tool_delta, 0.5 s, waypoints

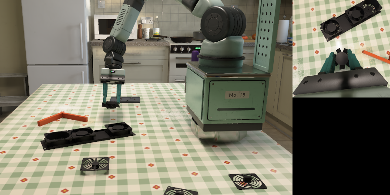R -131 313 1148, -1 87 -50, -99 -7 -10, 40. Camera 400, 0 25 97, 100 -1 0

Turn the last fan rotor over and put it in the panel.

R637625592498500512495
